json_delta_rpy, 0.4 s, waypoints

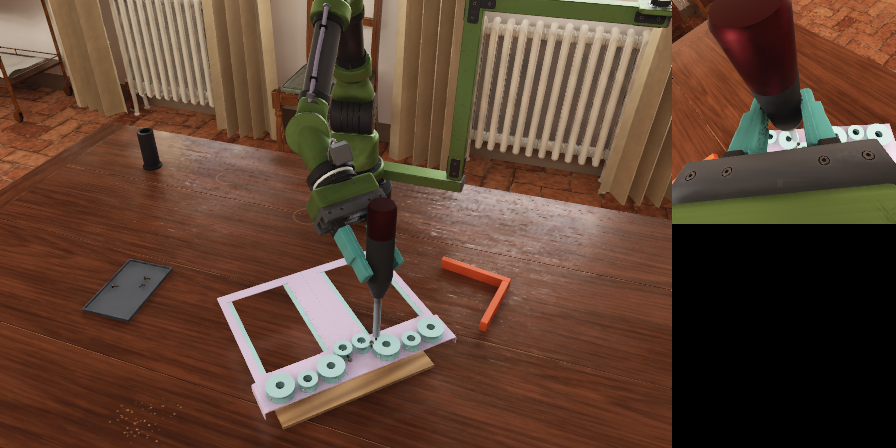R 464 198 991, 54 67 -52, 78 -62 0, 38. Camera 1028 359 1478, -76 -30 -58, -35 93 -1

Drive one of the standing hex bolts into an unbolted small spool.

{"arm": {"position": {"x": -24.6, "y": 38.8, "z": -3.1}, "rotation": {"roll": 0.2, "pitch": -0.1, "yaw": 0.1}, "grip": 0.29}}
